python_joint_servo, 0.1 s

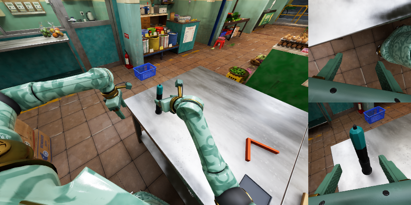R joints 40 -9 -42 100 35 -82 29, 538 135 191, 60 60 -53, 71 -70 0, 80. L joints 54 74 -51 121 110 -96 12, 422 322 136, 10 -18 -98, -87 -50 0, 72. Torso joints 284. Base. Head 23 46. Camera 162 32 561, 64 27 -72, 39 -92 0
right.servo_j([0.693, -0.150, -0.724, 1.750, 0.617, -1.437, 0.499])
right.gripper.move(0.080)
left.servo_j([0.947, 1.285, -0.887, 2.111, 1.927, -1.680, 0.208])
left.gripper.move(0.072)
torso.move(0.284)
base.move(0.000, 0.000, 0.000)
head.move(0.404, 0.796)

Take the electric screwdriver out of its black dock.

right.servo_j([0.696, -0.152, -0.725, 1.742, 0.615, -1.431, 0.497])
right.gripper.move(0.062)
head.move(0.406, 0.795)
